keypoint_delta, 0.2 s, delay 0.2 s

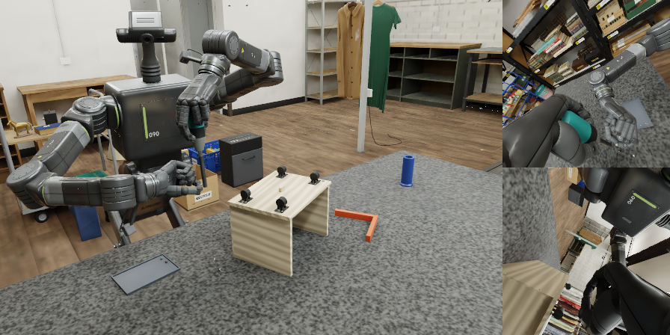R -136 386 898, 96 22 19, -19 -2 98, 0, tips 18 39 107, 19 51 108, 6 45 63, -10 43 56, -22 42 51. L -144 244 886, -1 100 -2, 53 3 85, 28, tips 15 -21 124, 24 -62 126, 7 -66 125, -10 -43 56, -22 -42 51. Base. Camera 600, -2 35 94, 100 4 0

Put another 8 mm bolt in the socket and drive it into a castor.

R500499500t502515491i504486490m500500500r500500500l500500500 L500495500492500488508501513t501474493i499508497m499515493r500500500l501500500 B500500500
